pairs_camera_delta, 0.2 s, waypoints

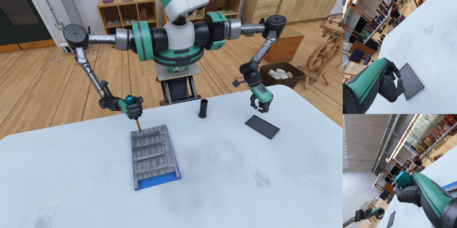R -105 -49 685, 98 -20 1, 12 57 -82, 0, tips 36 65 102, 20 36 71, 5 35 71, -9 29 68, -21 28 67. L 436 -18 816, 16 68 71, -55 -54 64, 0, tips 17 -37 106, 19 -57 108, 6 -43 74, -10 -40 66, -21 -39 60. Base. Camera 694, -5 -70 -71

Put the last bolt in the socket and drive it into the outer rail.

R: position x=+0 y=+0 z=+0 rotation rx=-0.1 ry=-0.3 rz=+0.3 thumb thumb_x=-2 thumb_y=+9 thumb_z=-6 index index_x=+1 index_y=+7 index_z=-17 middle middle_x=+0 middle_y=+10 middle_z=-16 ring ring_x=-2 ring_y=+13 ring_z=-18 little little_x=-2 little_y=+10 little_z=-21 | L: position x=+5 y=+3 z=+3 rotation rx=-0.1 ry=-5.9 rz=-1.9 thumb thumb_x=+0 thumb_y=+0 thumb_z=+0 index index_x=+0 index_y=+1 index_z=+0 middle middle_x=+0 middle_y=+0 middle_z=+0 little little_x=+0 little_y=+0 little_z=+0
